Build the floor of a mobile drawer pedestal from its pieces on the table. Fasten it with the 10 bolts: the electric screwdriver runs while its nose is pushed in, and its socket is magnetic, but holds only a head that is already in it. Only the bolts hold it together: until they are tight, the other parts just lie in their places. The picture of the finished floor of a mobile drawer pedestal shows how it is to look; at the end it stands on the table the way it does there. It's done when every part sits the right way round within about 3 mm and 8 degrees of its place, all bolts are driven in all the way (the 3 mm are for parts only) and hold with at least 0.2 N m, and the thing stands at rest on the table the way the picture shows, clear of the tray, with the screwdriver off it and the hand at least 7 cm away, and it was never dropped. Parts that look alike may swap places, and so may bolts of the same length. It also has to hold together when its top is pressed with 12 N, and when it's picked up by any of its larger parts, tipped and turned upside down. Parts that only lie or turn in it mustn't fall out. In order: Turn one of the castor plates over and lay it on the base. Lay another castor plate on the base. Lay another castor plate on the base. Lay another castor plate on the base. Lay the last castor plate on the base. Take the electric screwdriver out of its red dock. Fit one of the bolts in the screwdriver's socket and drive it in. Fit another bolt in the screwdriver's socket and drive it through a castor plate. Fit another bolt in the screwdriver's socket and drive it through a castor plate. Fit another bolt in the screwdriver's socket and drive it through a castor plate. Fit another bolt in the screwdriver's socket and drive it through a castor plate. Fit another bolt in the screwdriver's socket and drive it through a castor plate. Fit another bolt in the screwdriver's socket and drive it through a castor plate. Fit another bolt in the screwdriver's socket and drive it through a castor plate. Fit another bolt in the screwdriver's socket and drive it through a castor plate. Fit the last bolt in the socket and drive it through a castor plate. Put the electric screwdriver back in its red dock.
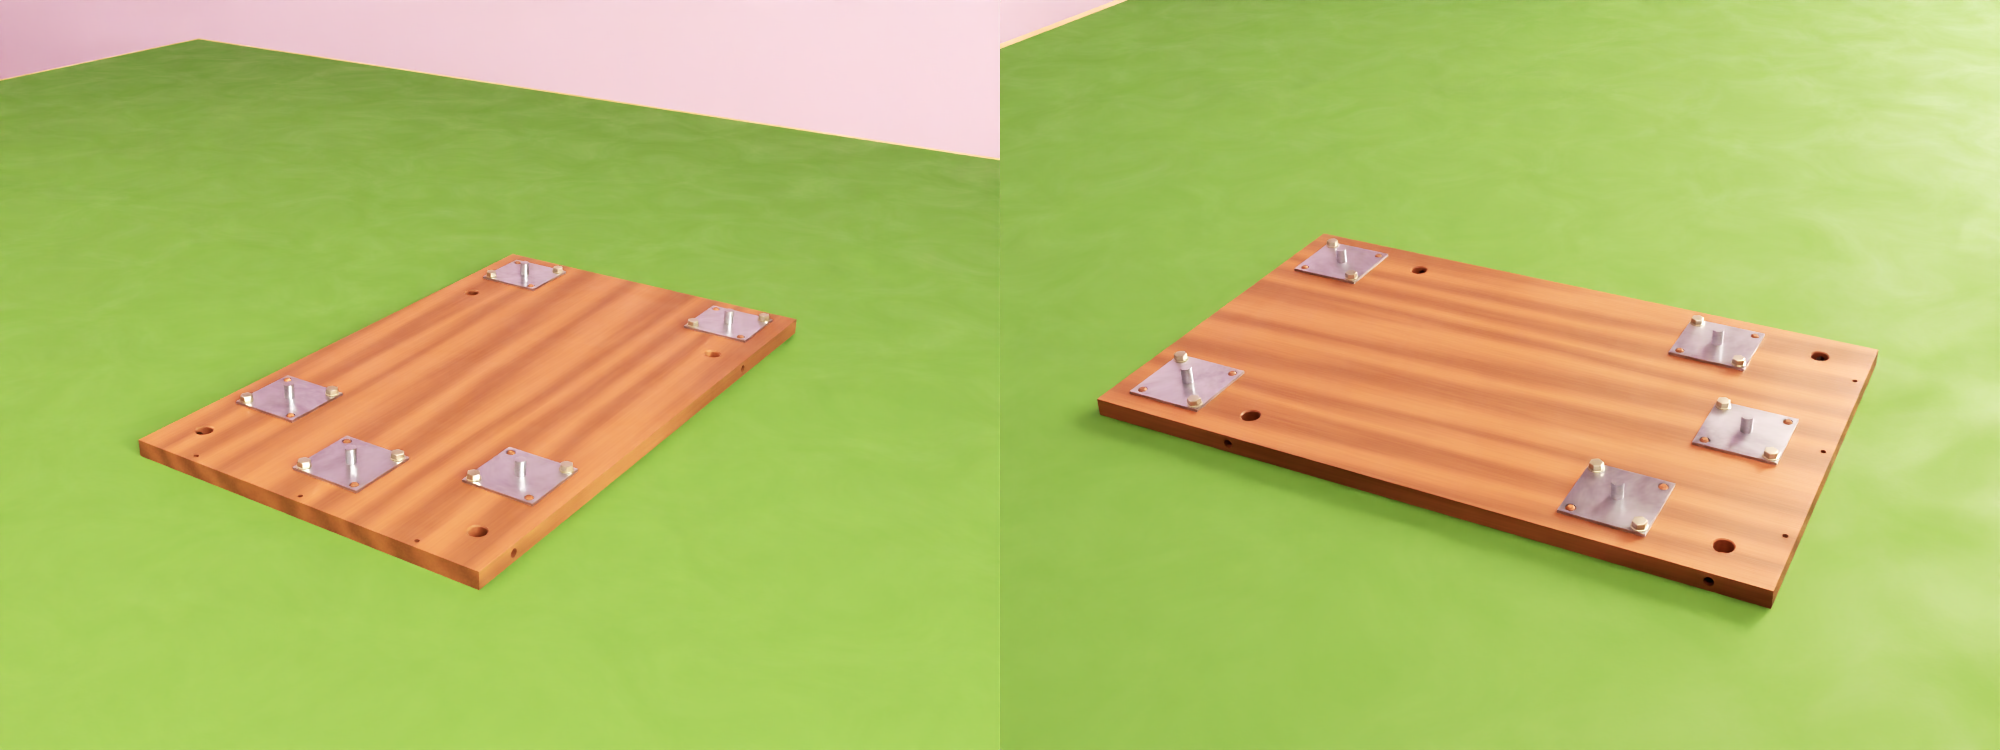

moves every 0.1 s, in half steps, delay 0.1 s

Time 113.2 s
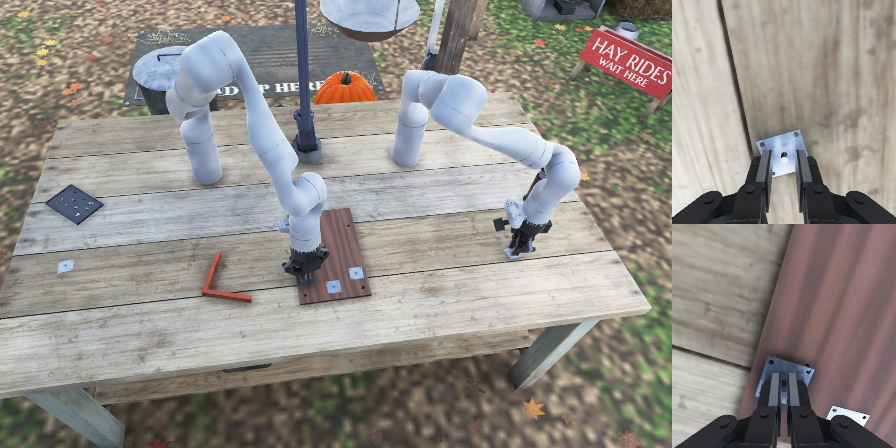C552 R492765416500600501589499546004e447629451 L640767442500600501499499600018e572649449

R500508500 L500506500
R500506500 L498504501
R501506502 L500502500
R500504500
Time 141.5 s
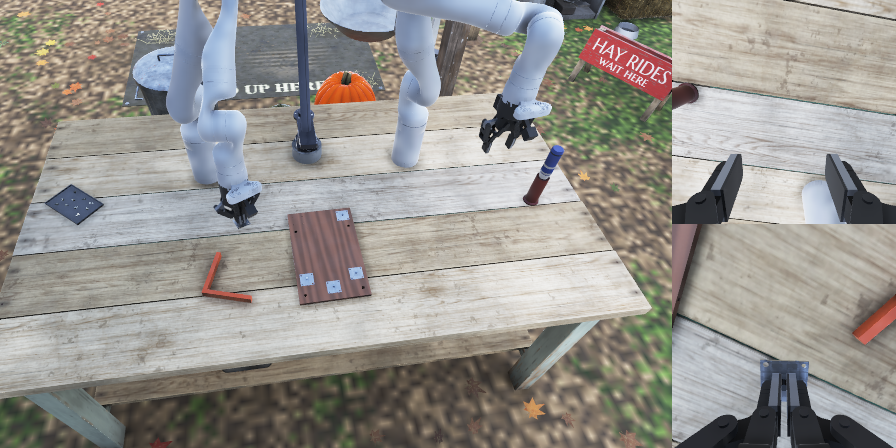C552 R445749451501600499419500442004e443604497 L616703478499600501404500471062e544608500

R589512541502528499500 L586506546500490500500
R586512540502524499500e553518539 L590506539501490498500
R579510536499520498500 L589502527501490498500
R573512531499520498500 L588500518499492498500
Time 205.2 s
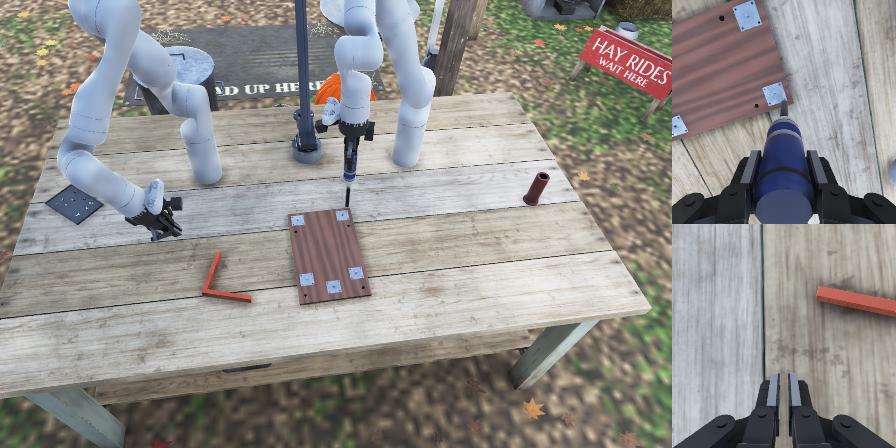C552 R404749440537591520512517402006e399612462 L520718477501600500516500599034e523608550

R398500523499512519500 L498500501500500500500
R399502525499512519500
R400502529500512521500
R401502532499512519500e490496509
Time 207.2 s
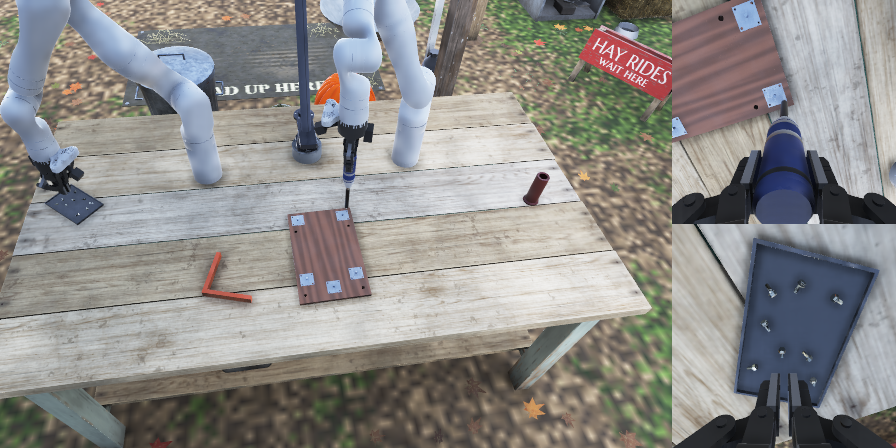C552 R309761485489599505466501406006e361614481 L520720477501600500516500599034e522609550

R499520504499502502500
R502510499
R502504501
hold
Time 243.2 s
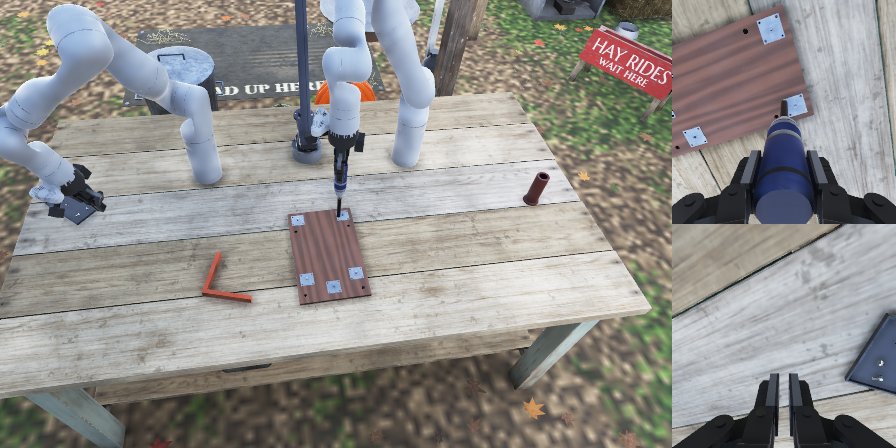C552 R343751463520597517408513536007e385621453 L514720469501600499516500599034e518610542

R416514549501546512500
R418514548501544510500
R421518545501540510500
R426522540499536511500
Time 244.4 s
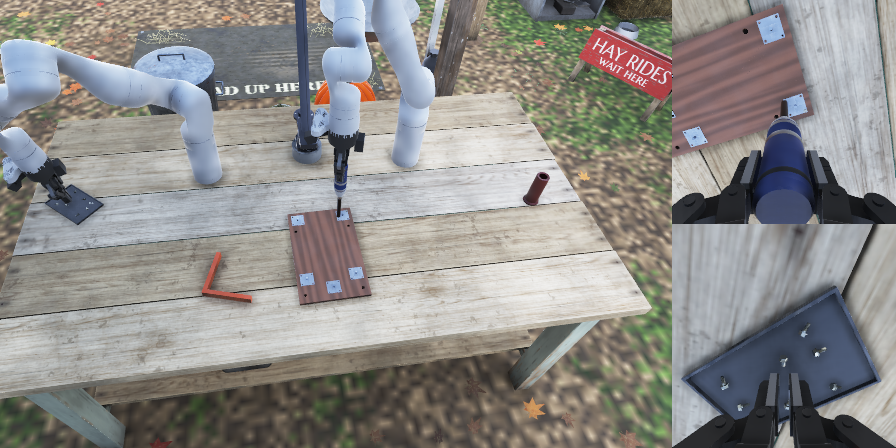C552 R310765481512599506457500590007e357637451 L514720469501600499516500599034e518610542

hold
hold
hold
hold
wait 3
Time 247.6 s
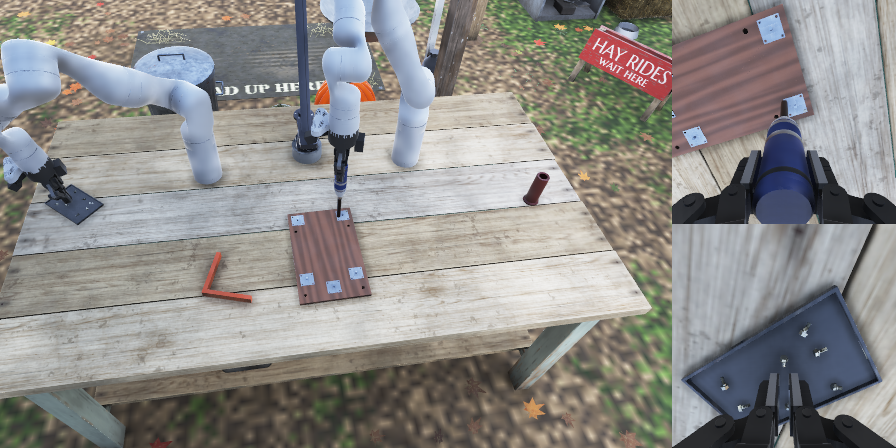C552 R311765481511599506457500590007e357637451 L514720469501600499516500599034e518610542

hold
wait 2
R500502500 L501500502
R500506500 L501502502
R502510499 L501504502
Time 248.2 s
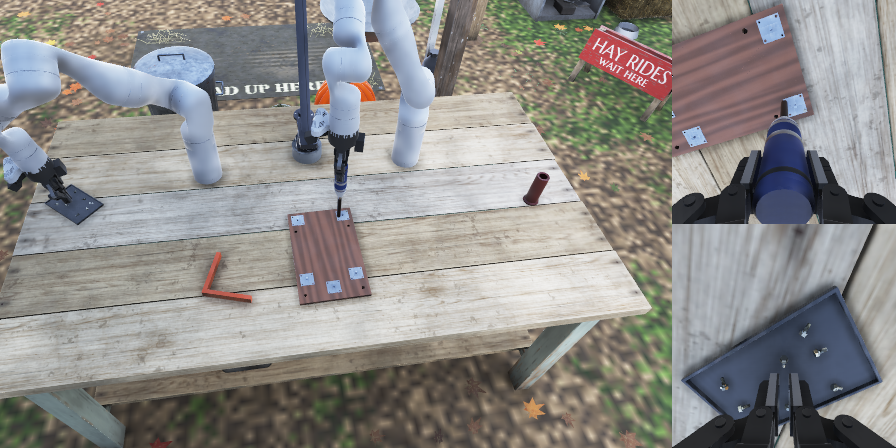C552 R310765481511599506457500590007e357637451 L514720469501600499516500599034e518610542

R502510499500502500500 L501504502
R500508500 L501506502
R500508500 L500504500
R500508500 L500502500
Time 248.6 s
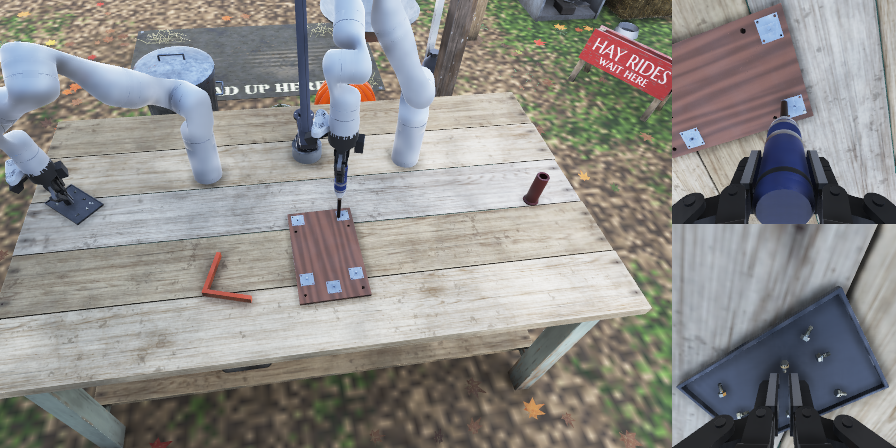C552 R311767481511599506458500591007e356638450 L514722469501600499516500599034e518611542

R499506498 L500500500
R498504501 L500502500
R500504500
R501504502
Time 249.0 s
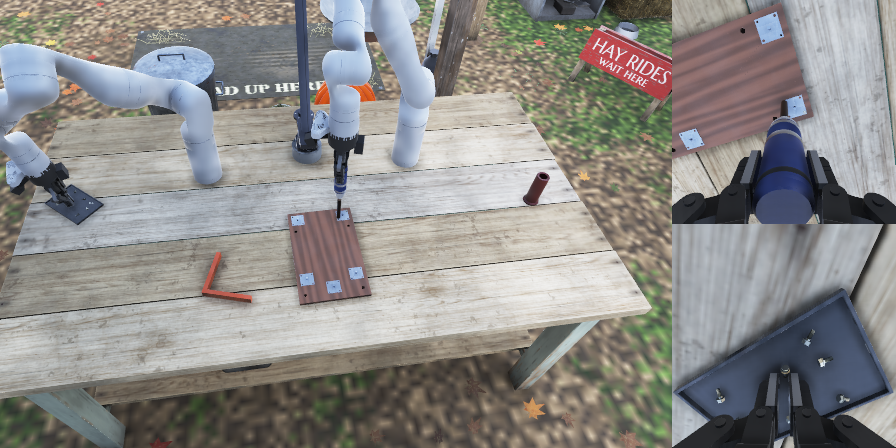C552 R311768481511599506458500591007e356639450 L514722469501600499516500599034e518611542

R500504500
L500500500
R498504501
L500502500
L500502500
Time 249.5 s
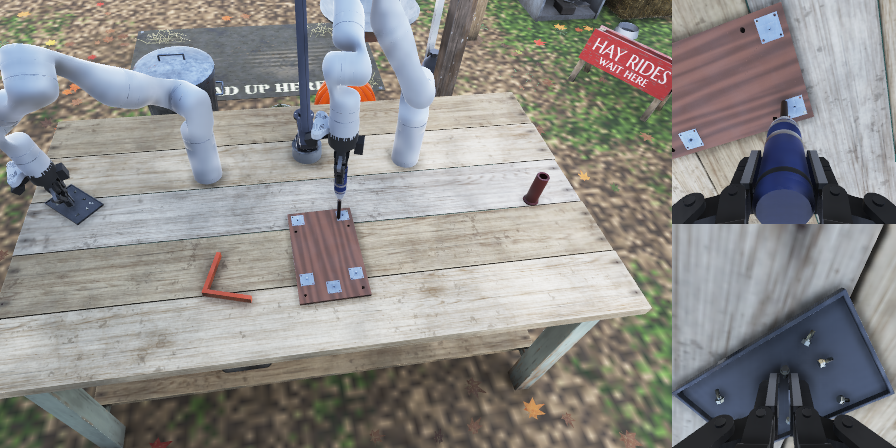C552 R311769481511599505458500591007e355639450 L514723469501600499516500599034e517611541

L500502500
L500502500
L500502500
hold
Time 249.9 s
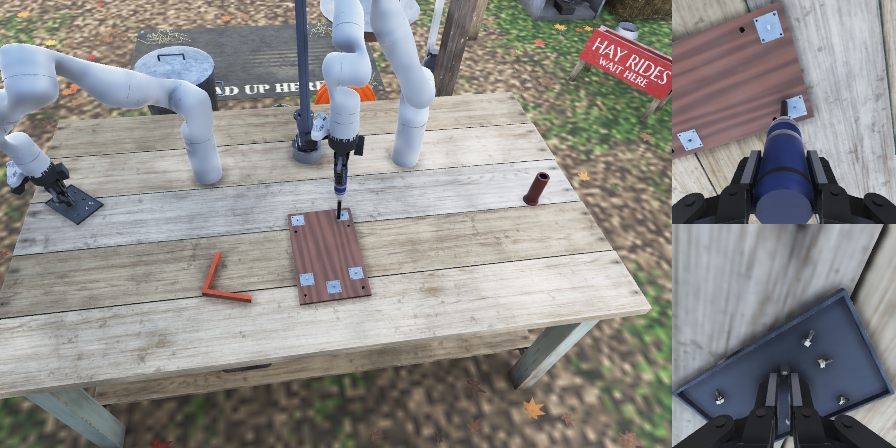C552 R311769481511599505458500591007e355639450 L514723469501600499516500599034e517611541

hold
hold
hold
hold
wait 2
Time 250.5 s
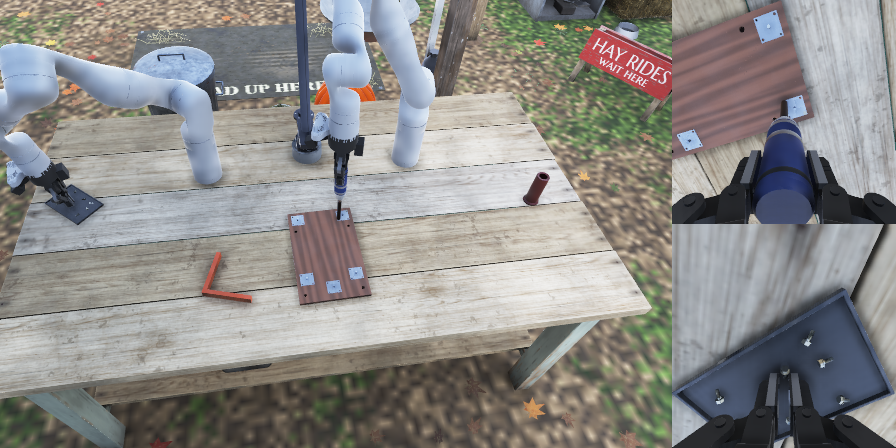C552 R311769481511599505458500591007e355639450 L514724469501600499516500599034e517611541

hold
hold
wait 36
R498504501500500500495
hold
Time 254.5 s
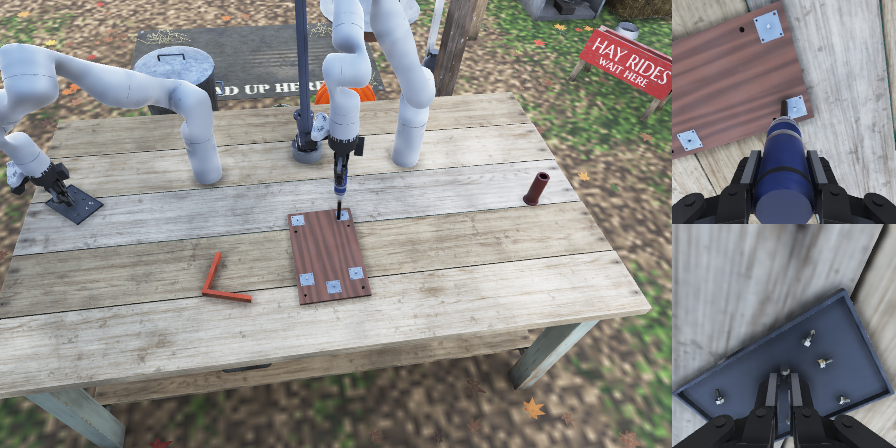C552 R311769481511599505458500591007e355639450 L514724469501600499516500599034e517611541

hold
hold
hold
R502492499
R504480499
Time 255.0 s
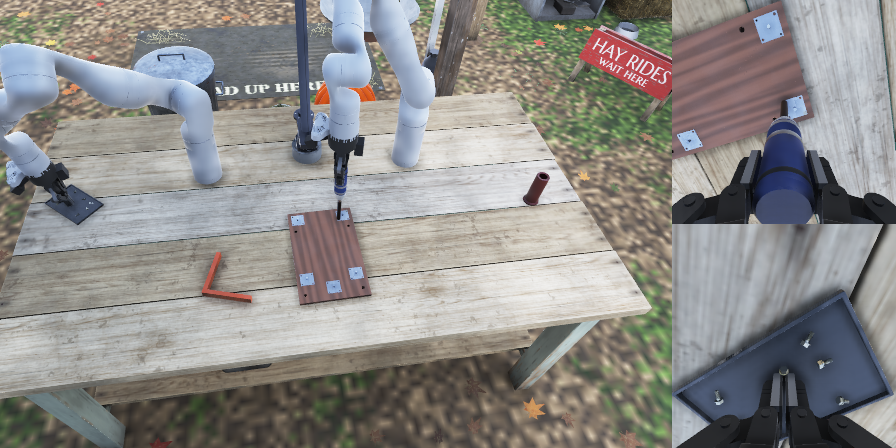C552 R310769481511599505458500591002e355639451 L514724469501600499516500599034e517611541

R510462493500496500500
R521454486501492498500
R544456473501486496500e555468495
R564464461501482496500
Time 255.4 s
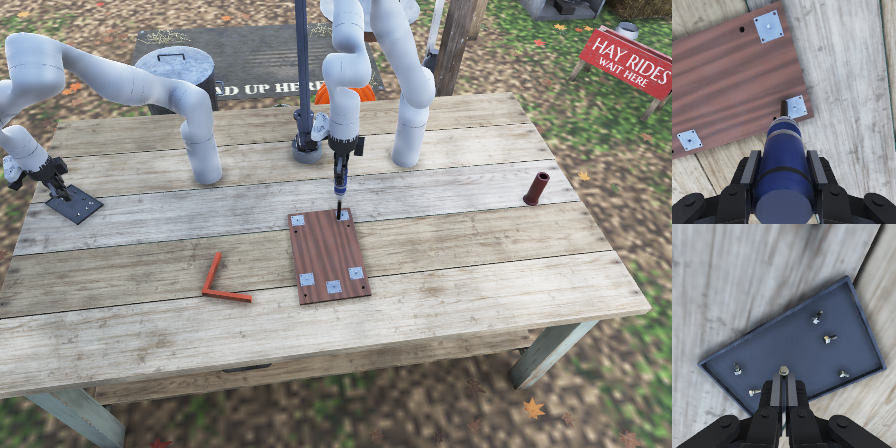C552 R314761479512599506455500589002e360634452 L514724469501600499516500599034e517611541

R577474451500476494500
R582480443500472494500
R587484440500468492500e574476491
R587482442499466490500
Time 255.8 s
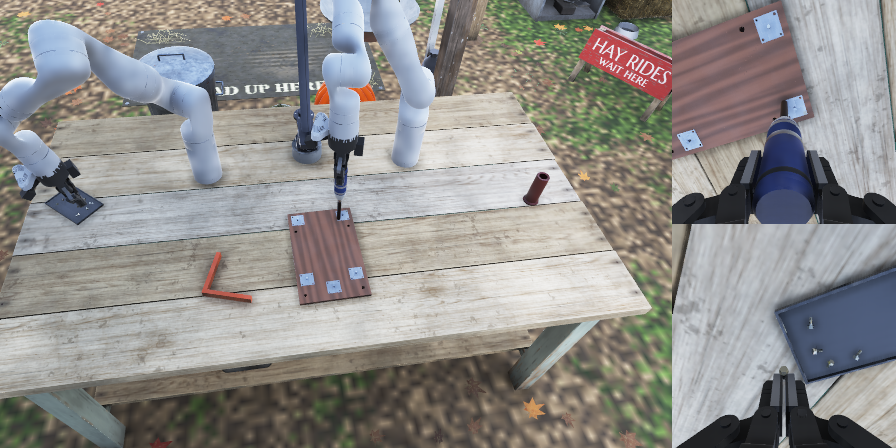C552 R330755468514599508439503579002e375627450 L514724469501600499516500599034e517611541

R590484443499462488500
R592484443497458488500
R594488444497456488500e562482505
R595490448496454487500
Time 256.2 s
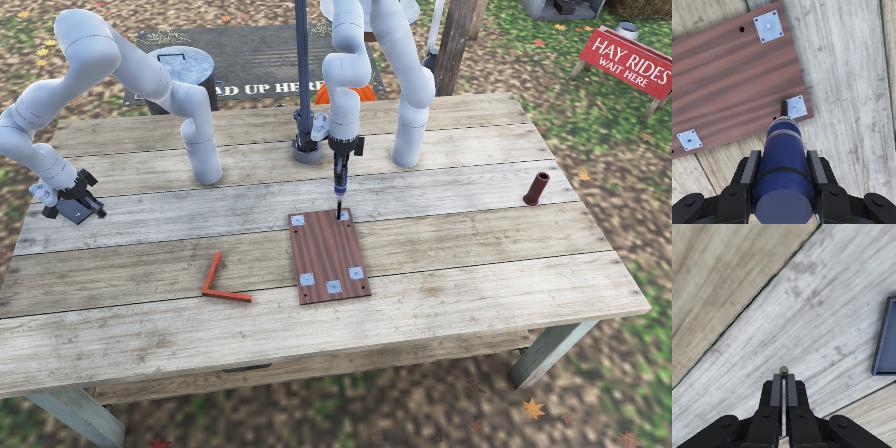C552 R350752456519597511419509558002e390621451 L514724469501600499516500599034e517611541

R599492453496452485500
R602492458493450483500
R604492462493448481500
R603492466492446479500e534490511
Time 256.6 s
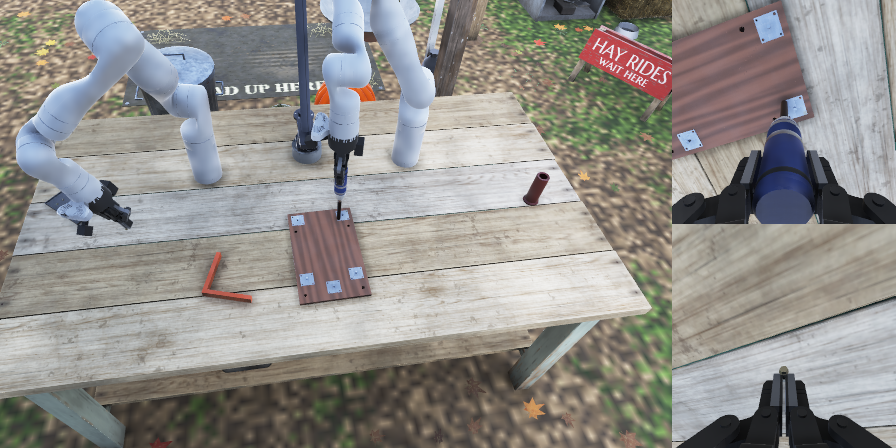C552 R368750447524596515406519529002e401618453 L514724469501600499516500599034e517611541

R602494471490444480500 L500502500
R604498477490444478500 L502504499
R607500480489446476500 L502506499
R608502484487446477500 L500510500
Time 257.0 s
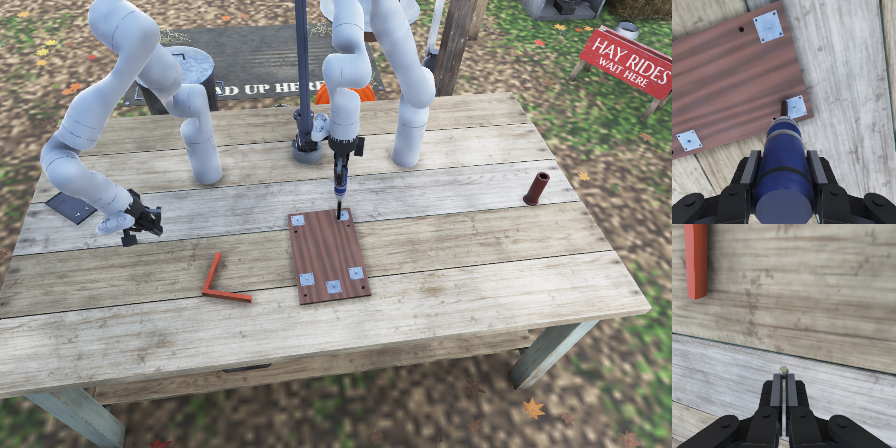C552 R394749440531593521408535482002e408616455 L514724469501600500516500599034e517611541

R609502488487446475500e521500500 L500510500
R612504493486444473500 L500508500
R611506495484446473500 L500508500
R606506499484448473500
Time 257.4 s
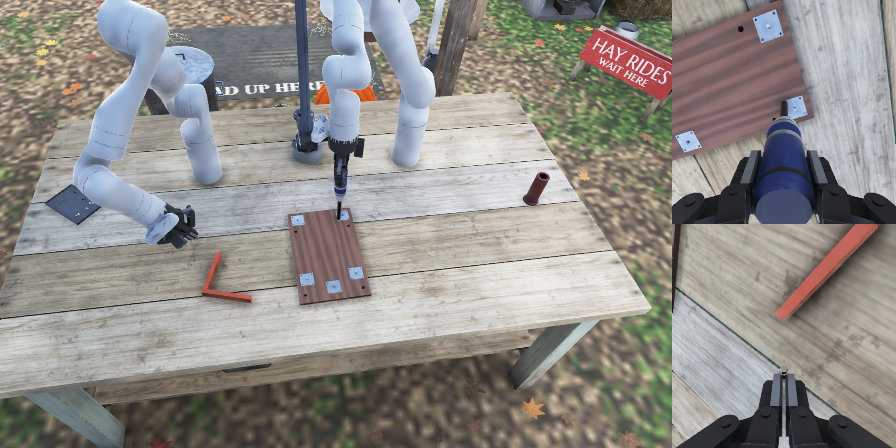C552 R414750437537589526428545448002e412616455 L514725469501600500516500599034e516612540

R602508502484448471500
R601510504484450471500
R600510507482452472500e515512485
R600508507482454472500 L501508502
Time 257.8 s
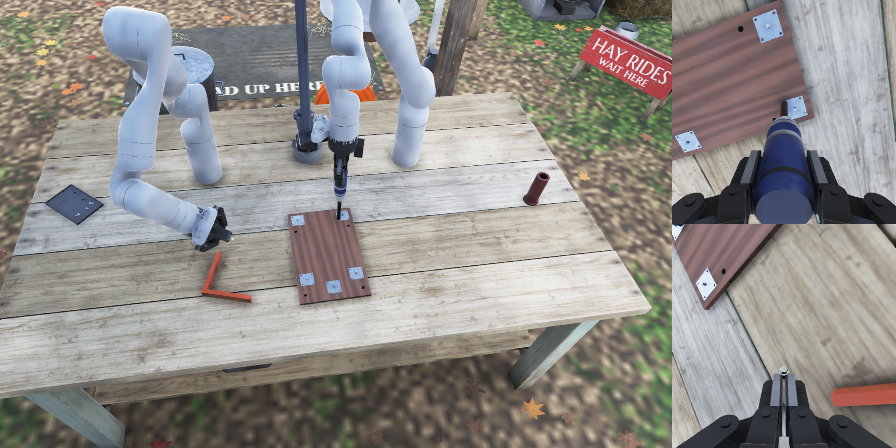C552 R437752437543584532464548420002e414618453 L514725469501600500516500599034e516612540

R602508508482456472500
R603508510482456472500
R603510510482460472500 L500508500
R603510510482462472500e523522477 L502508499
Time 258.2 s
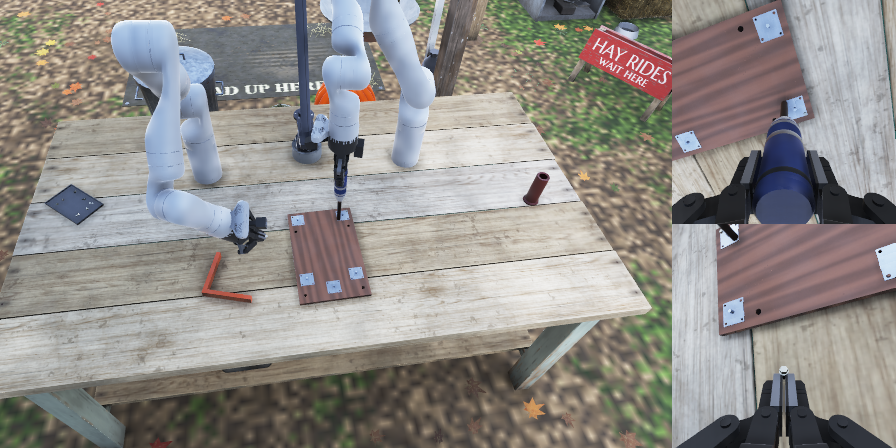C552 R462754439548579537508538408002e418621449 L514725469501600500516500599034e516612540

R602512506482464474500
R601514504483468476500 L501508502
R597514504483472478500
R592514509486474479500
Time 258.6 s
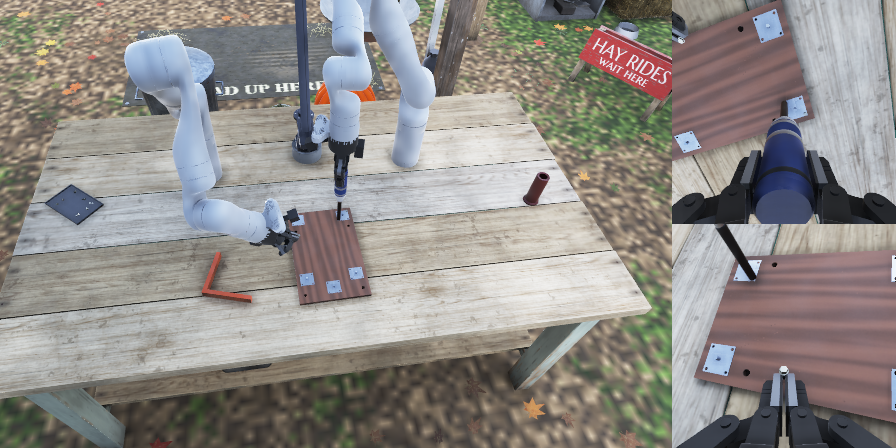C552 R484756441552575541538522410002e423627444 L514725469501600500516500599034e516612540

R583516507486476481500 L501508502
R573520506487480483500e529534477
R553524504489482484500
R534528501492486488500
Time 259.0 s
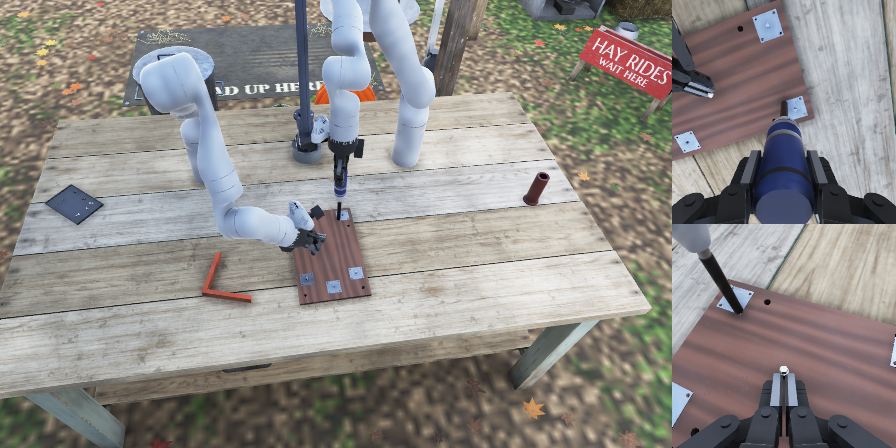C552 R500759442555572543554509416002e429634439 L514725469501600500516500599034e516612540

R514528498493490490500
R502524499494494493500
R496518499497498497500
R498512501
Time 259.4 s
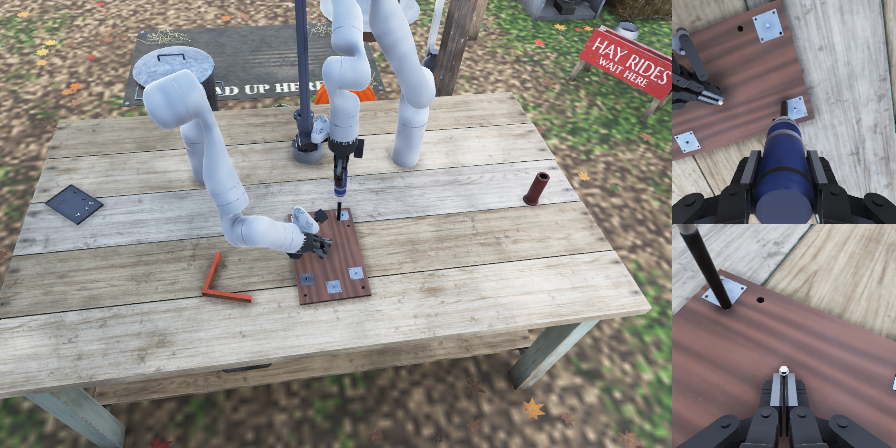C552 R505765442556570544561500421002e430640434 L514725469501600500516500599034e516612540

R498510499500500500500
R499508498
R498506501
R498506501
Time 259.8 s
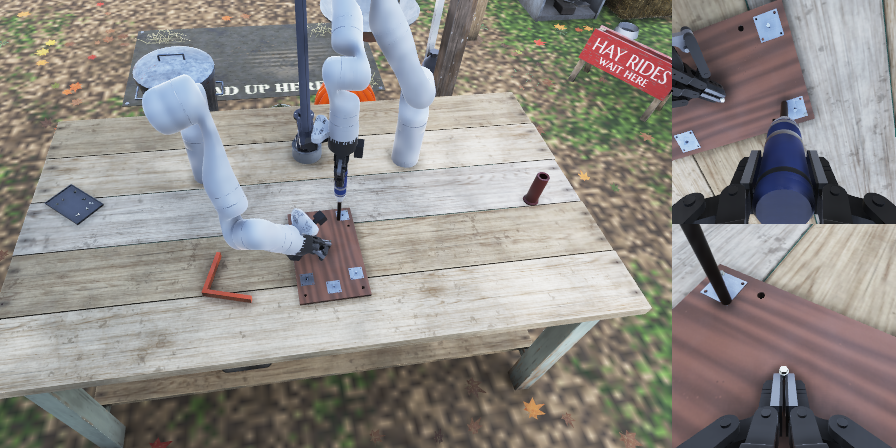C552 R504767443556570544562500421002e430642433 L514725469501600500515500599034e516612540

R498508501
hold
hold
hold
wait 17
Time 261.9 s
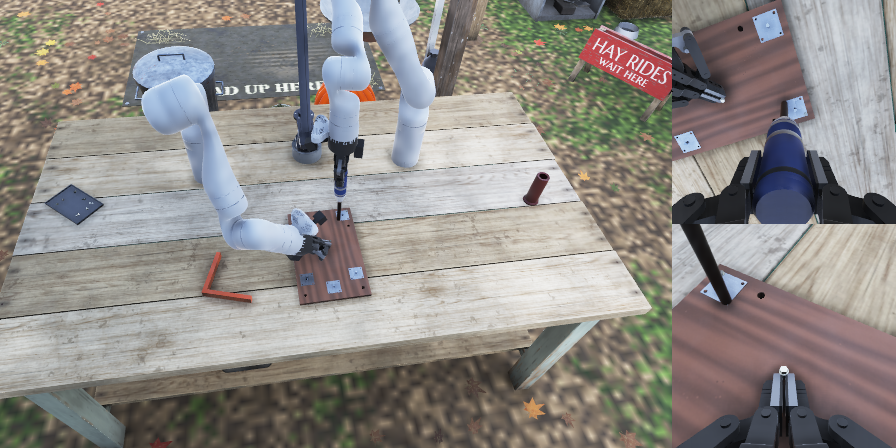C552 R504767443557570544562499421002e429642433 L514725469501600500516500599034e516612540

hold
hold
hold
hold
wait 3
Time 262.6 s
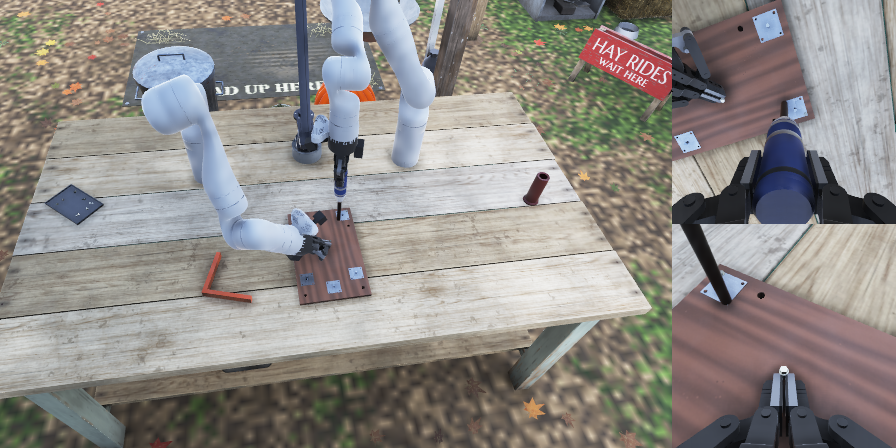C552 R504767443557570544562499421002e429642433 L514725469501600500516500599034e516612540

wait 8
L501506502
L501498502
L501486502498502501500
L507470502497514503500
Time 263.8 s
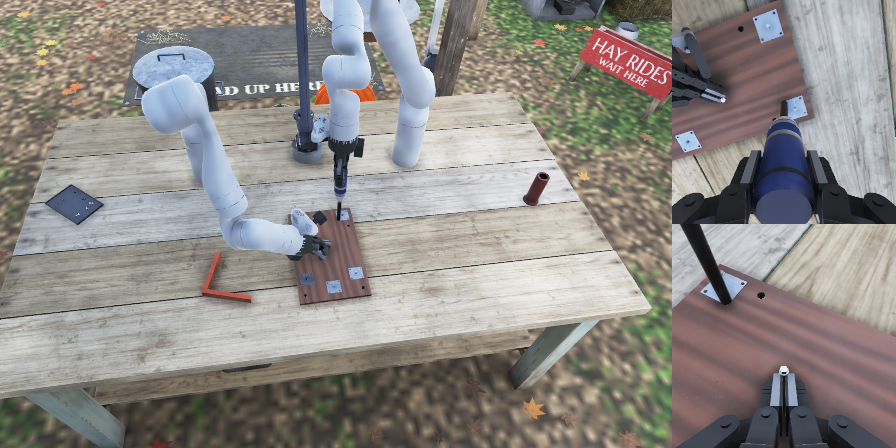C552 R504767443557570544562499421002e429642433 L514725469501600499516500599034e516612541

L513450502494528508500
L518438491491540511500
R498506501 L519438478488548510500
R498500501 L518440468484554511500
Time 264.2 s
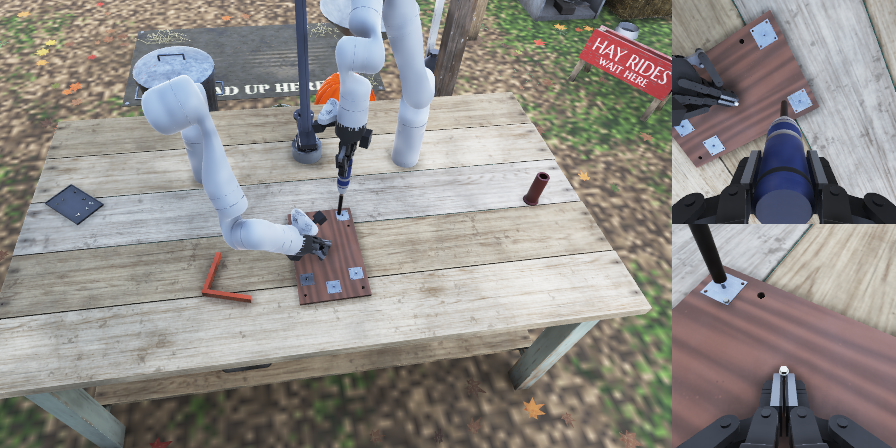C552 R504767443557570544562499421002e429642433 L517714468494600494538508592034e531604544

R498494501 L517446464482556511500
R500484500 L516456462480556510500
R500478500 L516464462477556509500
R501478502 L514482469477554507500e627492470
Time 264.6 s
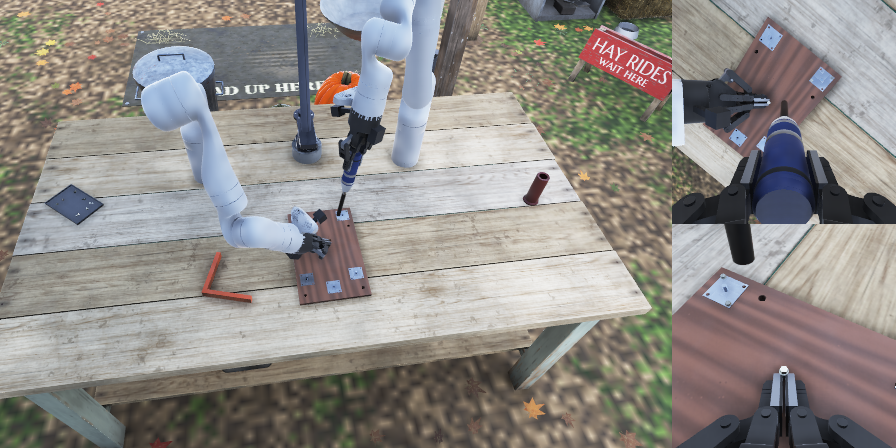C552 R504765442556570544562499421002e429640434 L521704461483597486571522567034e557597541

R499480502 L512498476477550507500
R500478500 L506510492478544504500
R499480498 L506516500480534504500
R499480498 L504512505488520501500
